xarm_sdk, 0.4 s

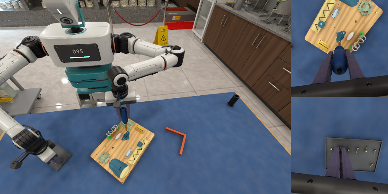R 513 -176 15, 0 0 -100, -66 -75 0, 5. L 407 200 206, 0 0 -100, 2 -100 0, 32. Base. Camera 801 238 768, -67 12 -73, 15 99 2
right.set_servo_cartesian([512.8, -176.2, 15.3, -179.9, -0.1, -41.0])
right.set_gripper_position(30)
left.set_servo_cartesian([406.8, 199.6, 205.6, 180.0, 0.2, 1.3])
left.set_gripper_position(215)
base.move(0.0, 0.0, 0.0)

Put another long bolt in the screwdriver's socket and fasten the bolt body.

right.set_servo_cartesian([515.7, -178.7, 15.3, -179.9, -0.1, -41.0])
right.set_gripper_position(97)
left.set_servo_cartesian([406.7, 199.5, 206.6, 180.0, 0.2, 1.3])
left.set_gripper_position(150)
